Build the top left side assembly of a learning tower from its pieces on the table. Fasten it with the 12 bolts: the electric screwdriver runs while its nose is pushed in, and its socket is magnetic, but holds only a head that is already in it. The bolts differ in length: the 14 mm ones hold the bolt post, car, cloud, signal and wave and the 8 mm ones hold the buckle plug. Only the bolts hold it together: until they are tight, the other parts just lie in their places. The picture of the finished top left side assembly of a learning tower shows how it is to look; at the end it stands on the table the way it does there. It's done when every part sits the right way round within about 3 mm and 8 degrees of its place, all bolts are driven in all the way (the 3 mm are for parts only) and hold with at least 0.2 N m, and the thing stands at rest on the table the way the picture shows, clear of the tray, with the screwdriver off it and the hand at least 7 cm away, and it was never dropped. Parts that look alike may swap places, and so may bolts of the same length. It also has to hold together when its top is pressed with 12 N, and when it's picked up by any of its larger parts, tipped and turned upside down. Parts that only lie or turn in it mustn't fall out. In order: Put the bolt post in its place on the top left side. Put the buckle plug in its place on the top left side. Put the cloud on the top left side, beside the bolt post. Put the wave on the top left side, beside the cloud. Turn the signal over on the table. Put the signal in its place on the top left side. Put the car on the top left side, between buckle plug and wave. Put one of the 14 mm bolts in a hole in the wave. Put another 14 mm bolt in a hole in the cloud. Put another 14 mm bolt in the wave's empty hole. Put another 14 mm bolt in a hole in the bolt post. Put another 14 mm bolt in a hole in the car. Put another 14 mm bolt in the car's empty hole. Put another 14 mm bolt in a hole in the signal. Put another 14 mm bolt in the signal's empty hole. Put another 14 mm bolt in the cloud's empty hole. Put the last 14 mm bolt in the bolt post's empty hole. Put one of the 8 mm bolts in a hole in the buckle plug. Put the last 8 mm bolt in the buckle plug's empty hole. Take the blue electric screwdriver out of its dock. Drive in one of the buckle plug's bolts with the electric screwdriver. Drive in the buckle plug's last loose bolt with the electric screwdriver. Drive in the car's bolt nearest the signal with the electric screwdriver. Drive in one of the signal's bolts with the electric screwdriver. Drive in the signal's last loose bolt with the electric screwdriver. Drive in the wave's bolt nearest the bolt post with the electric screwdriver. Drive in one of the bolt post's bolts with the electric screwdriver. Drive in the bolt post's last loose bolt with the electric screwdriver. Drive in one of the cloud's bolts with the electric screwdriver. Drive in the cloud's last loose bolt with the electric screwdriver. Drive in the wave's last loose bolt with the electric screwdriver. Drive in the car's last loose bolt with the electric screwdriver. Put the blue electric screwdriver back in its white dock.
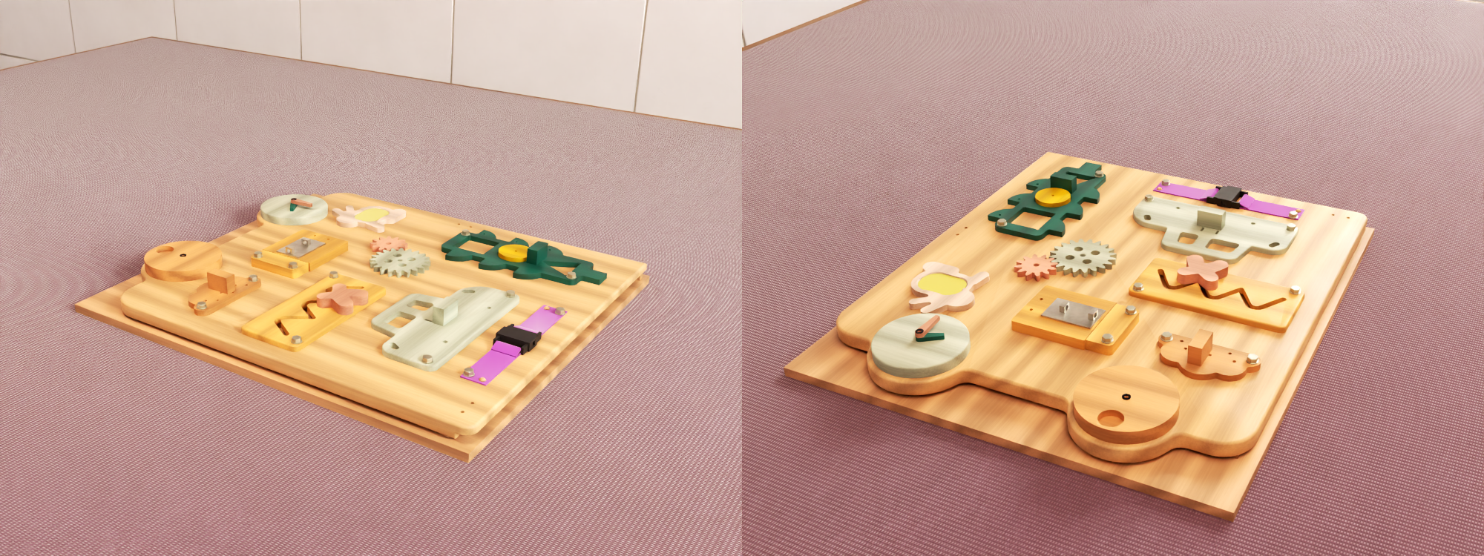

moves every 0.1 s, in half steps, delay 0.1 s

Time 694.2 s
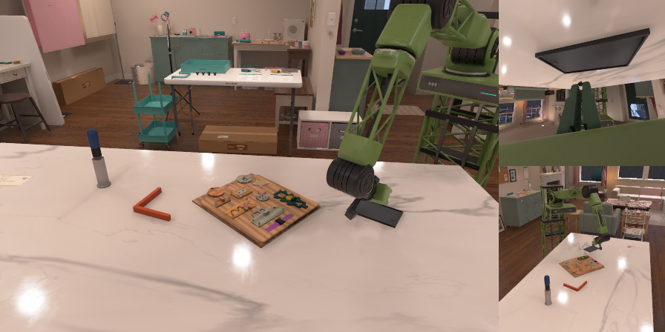C527 R597638458558569543429517568006e605495476

R386502485464506536500
R388504484465506538500
R389502485467506537500
R390502487470506537500
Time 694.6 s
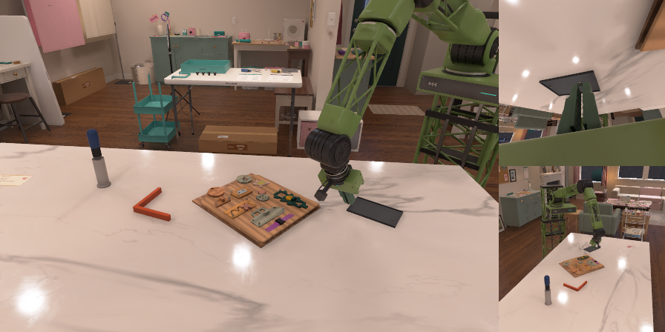C527 R573638455538590520428516568006e599486486

R392502486471504539500
R395506487472504538500
R396512488477504537500
R408522489481502532500
